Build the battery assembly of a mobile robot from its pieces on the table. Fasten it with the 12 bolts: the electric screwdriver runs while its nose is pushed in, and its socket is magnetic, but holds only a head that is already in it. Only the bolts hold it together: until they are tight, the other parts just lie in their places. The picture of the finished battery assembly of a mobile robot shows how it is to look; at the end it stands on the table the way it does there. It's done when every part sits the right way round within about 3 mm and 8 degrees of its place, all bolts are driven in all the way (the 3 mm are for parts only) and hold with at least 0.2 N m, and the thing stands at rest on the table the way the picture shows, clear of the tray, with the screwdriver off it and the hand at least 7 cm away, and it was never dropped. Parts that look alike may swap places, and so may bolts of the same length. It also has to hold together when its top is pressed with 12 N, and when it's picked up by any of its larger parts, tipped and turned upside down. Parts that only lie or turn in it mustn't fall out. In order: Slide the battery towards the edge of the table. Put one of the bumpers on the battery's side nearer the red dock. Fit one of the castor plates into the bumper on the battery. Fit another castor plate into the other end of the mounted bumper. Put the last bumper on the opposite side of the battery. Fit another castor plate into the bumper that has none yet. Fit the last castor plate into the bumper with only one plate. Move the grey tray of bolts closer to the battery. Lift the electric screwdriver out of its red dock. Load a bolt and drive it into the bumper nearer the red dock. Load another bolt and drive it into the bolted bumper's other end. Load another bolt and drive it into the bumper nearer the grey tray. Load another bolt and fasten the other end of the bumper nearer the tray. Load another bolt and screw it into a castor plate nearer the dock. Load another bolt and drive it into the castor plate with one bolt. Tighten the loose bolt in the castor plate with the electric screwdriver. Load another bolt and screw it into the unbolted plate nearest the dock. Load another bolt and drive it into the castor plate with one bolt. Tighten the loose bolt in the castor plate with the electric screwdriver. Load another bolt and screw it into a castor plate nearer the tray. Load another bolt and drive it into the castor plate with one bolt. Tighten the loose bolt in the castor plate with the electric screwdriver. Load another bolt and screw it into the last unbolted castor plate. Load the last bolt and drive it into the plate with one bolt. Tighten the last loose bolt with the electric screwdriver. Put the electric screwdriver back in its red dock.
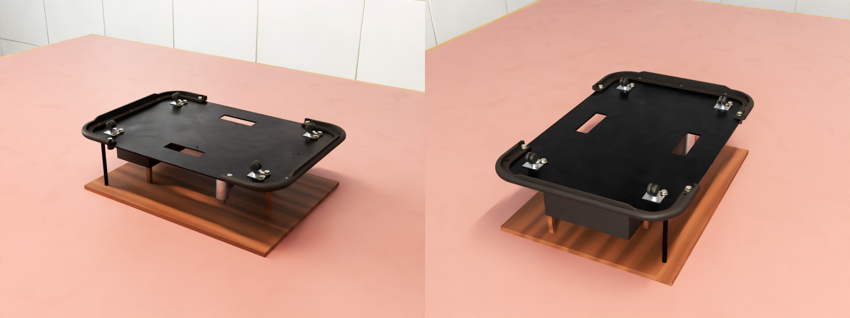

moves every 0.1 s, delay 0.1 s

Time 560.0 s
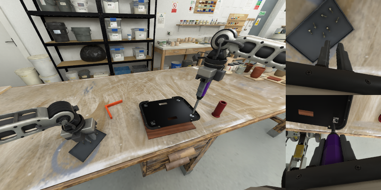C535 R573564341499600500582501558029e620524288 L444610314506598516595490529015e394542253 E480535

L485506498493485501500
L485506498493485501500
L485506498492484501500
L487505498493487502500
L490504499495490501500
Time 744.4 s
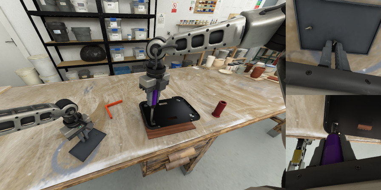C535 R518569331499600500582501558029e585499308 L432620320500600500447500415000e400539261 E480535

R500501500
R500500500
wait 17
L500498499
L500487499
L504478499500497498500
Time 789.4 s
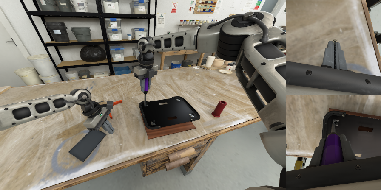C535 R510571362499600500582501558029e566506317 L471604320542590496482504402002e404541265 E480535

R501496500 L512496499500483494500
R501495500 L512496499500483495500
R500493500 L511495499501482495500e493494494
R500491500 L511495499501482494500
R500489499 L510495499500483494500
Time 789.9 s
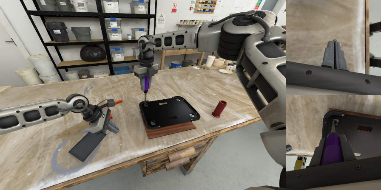C535 R511568362500600500582501558029e565504316 L477601320550586513516505401002e400539262 E480535

R501485499 L510496500500483495500
R501485498 L511496500500482495500
R501491499 L511496499500482494500
L510495499501484494500
L508496499500487495500
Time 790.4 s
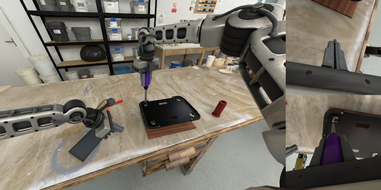C535 R511563362500600500582501558029e566502315 L484598319552579532550502413002e399537260 E480535

L505498499500490497500
L503499500
hold
hold
hold
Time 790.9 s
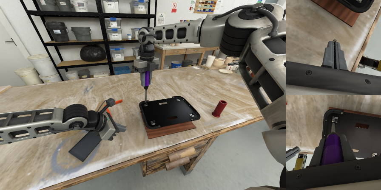C535 R511563362500600500582500558029e566502315 L485598319551578536557500418002e399537260 E480535

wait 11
R500498498500500501500
R499495493498500504500
R499493488495500507500
R499497482492500510500e519501498
R499502478490500513500
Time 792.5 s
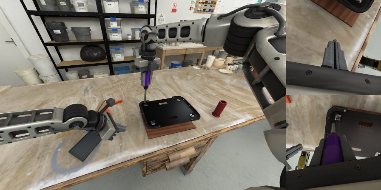C535 R511561358492600495581509557029e571503315 L485598319551578536557500418002e399536260 E480535

R498504475490500515500
R498504475490500515500
R499503475490500514500
R499503476489500514500
R499503477489500515500
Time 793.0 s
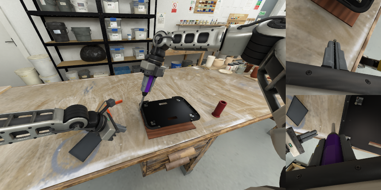C535 R510564345466591477575541552029e586510313 L485598319551578536557500418002e399537260 E480535

R499504476490499514500
R497506477491500513500
R493509479493500511500
R491513484496500506500
R490513489498500502500
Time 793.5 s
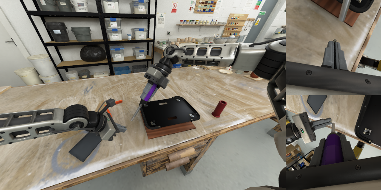C535 R508568333447576463562565544029e595519311 L485598319551578536557500418002e399537260 E480535

R494508495
hold
hold
R500499500
hold
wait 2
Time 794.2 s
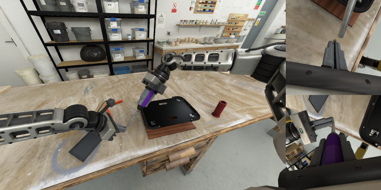C535 R505571331446575462561566543029e594520312 L485598319551578536557500418002e399537260 E480535

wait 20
R498501502
R495503504e493498503
R495504503
R497503500
R498503498
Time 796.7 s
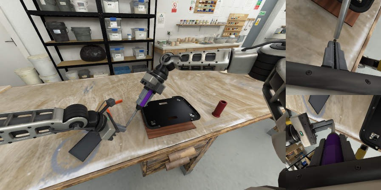C535 R504572332446575462561566543029e592519313 L485598319551578536557500418002e399537260 E480535

R498503498
R497504498
R497504498 L500499500
R497505497
R496506497
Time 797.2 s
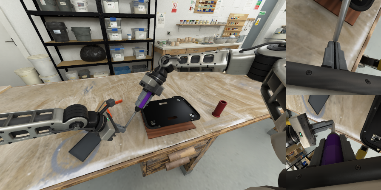C535 R502574331446575462561566543029e592520313 L485599319551579536557500418002e399537260 E480535

R497505497
R498504497
R498503498
hold
R498503499
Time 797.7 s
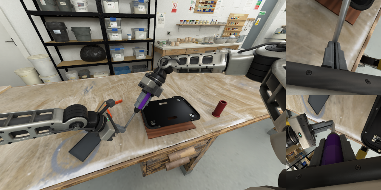C535 R502575331446575462561566543029e591520313 L485599319550579535557500418002e399537260 E480535

hold
R501500500
R502497501
R502497501
hold
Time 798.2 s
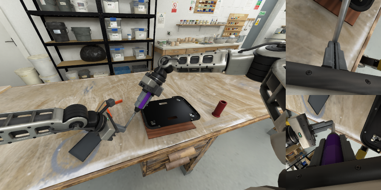C535 R502574331446575462561566543029e592520313 L485598319551578536557500418002e399537260 E480535

hold
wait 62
L500500500500500499514
hold
hold
hold
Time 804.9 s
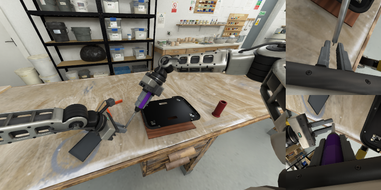C535 R502574331446575462562566543029e592520313 L485598319552578536557500418016e399537260 E480535

R501497501
R506491504
R510484510501500499500 L499500498
R509480516505500494500 L491496493500500501500
R504480521508500490500 L481491487499499501500e486489484
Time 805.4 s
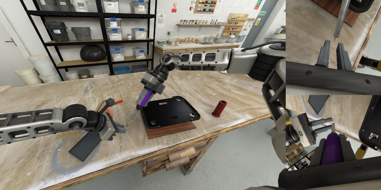C535 R505570334447577463563564544029e592517312 L485598318552578536557500418016e398536259 E480535

R501482523509500487500 L471488481497498503500
R501485524509500486500 L467486478495497505500
R501488525510500486500 L465486476493495507500
R502490526510500486500 L464485475492495508500
R503494527510500486500 L463484475492495508500
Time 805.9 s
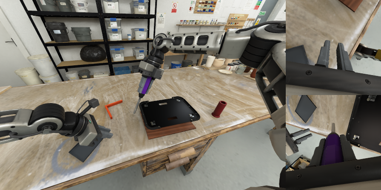C535 R506562349471594480576535554029e578507315 L466591306541586532563498422016e388529245 E480535

R504499528510500486500 L463484475492495508500
R505502529510500487500 L463484475492495508500e490486470
R506503528510500487500e473495501 L463485474492495507500
R506504524508500489500 L462484474492495508500
R503502518506500492500 L462484475492495508500
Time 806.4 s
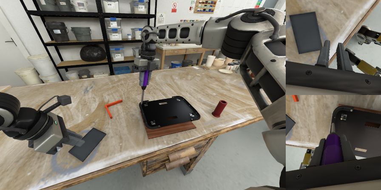C535 R509562363495600497582506558029e564503316 L446581292526594522571498429016e382522227 E480535

R502502509503500495500 L462484475492495508500
R501500503 L462484475491494508500
R500499500501500500500 L463484475491495508500
L463484475492495508500
L463483474492495508500
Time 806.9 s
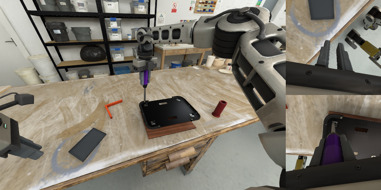C535 R509563366500600500582500558029e562504316 L428573280512599511577498436016e380522212 E480535

L464483475492495508500e500499480
L470485480493495507500
L477489485495496505500
L487494491497498503500
L495498497
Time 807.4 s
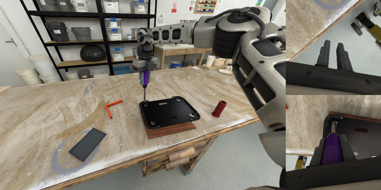C535 R509563366500600500582500558029e562504316 L412566269501600501582500443016e380523204 E480535

L499500500
hold
hold
hold
hold
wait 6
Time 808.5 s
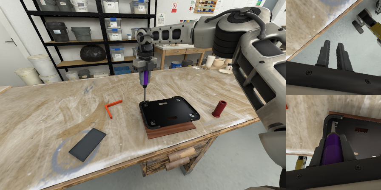C535 R509563366500600500582500558029e562504316 L411566269500600500582500443016e380523205 E480535

hold
hold
hold
hold
hold
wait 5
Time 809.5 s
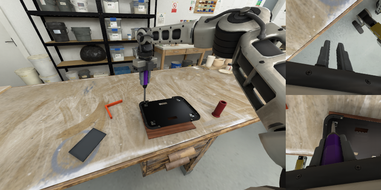C535 R509563366500600500582500558029e562504316 L411566269500600500582500443016e380523205 E480535

hold
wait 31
R501502500
R501506499
R501509499
R500509500
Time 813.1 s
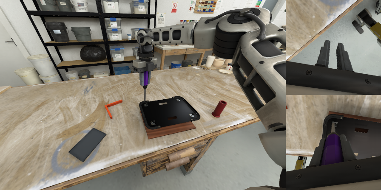C535 R510566366500600500582500558029e562504316 L411566269500600500582500443016e380523205 E480535

R500507500
R500504500
R500502500
R500502500
R500502500
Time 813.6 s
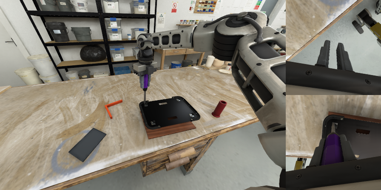C535 R510569366500600500582500558029e563506317 L411566269500600500582500443016e380523205 E480535

R500501500
R500501500
hold
hold
hold
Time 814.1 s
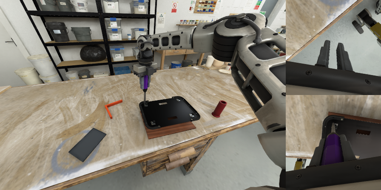C535 R510570366500600500582500558029e563506317 L411566269500600500582500443016e380523205 E480535

hold
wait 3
R500498499
hold
R499499500
R499500501
